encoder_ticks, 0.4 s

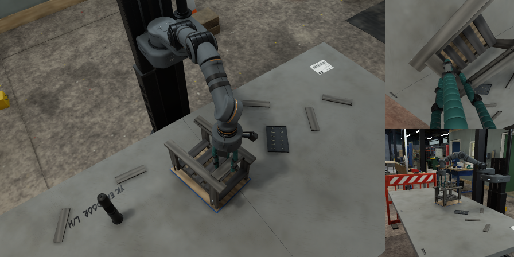R joints -6 20 56 59 -23 75 45, 690 -107 220, 1 -4 -100, -98 -21 0, 54. Torso joints 837. Base. Camera 1178 -454 1242, -54 26 -80, 53 85 -8
1977,2271,2691,2719,1782,2898,2558,54,837,0,0,2048

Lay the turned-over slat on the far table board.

1984,2269,2694,2717,1797,2902,2545,44,837,0,0,2048
